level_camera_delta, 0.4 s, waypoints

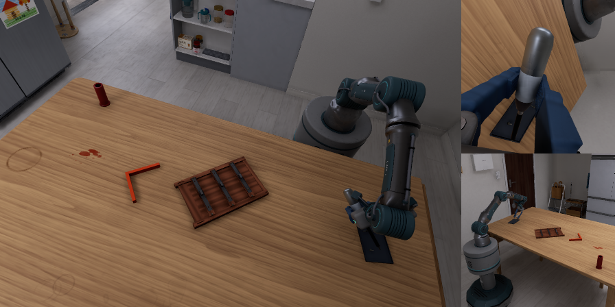R 520 779 404, 25 79 57, 84 -47 29, 29. Base. Camera 887, 7 79 61, 100 -9 0

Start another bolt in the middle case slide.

R342465534515474542472
